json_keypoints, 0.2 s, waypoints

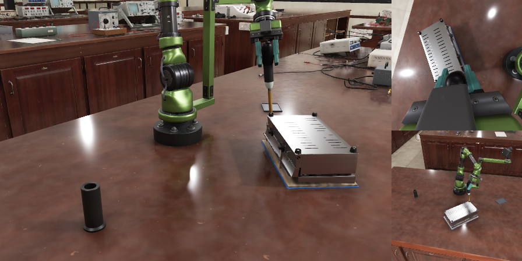R 262 127 277, 34 -36 -87, -86 -50 -13, 39. Camera 789 -906 479, -58 74 -35, 79 62 0
{"arm": {"points": [220.6, 170.3, 380.6, 287.3, 141.5, 280.6, 236.6, 112.1, 272.7]}}

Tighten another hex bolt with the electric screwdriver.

{"arm": {"points": [220.8, 170.3, 379.2, 283.0, 139.0, 278.5, 240.8, 114.6, 272.0]}}
